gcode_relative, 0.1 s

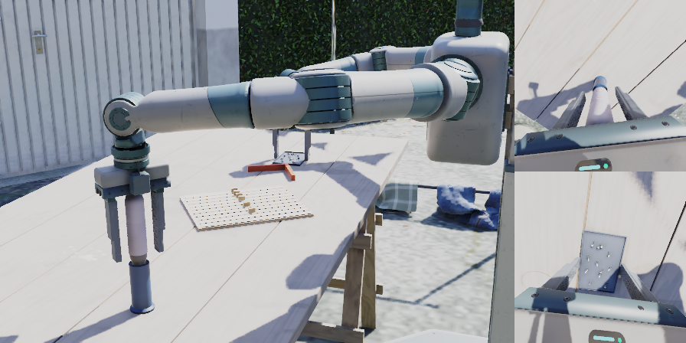R 622 -364 13, 0 0 -100, -100 -4 0, 96. L 577 720 124, 0 0 -100, -62 -78 0, 72. Base. Camera -41 1696 618, 34 -89 -29, -94 -35 -2

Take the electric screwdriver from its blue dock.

T1 G91 G1 X0.0 Y0.0 Z0.0 A0.0 B0.0 C0.0 S85.9
T2 G91 G1 X-0.2 Y-0.1 Z0.3 A0.0 B0.0 C0.0 S45.8
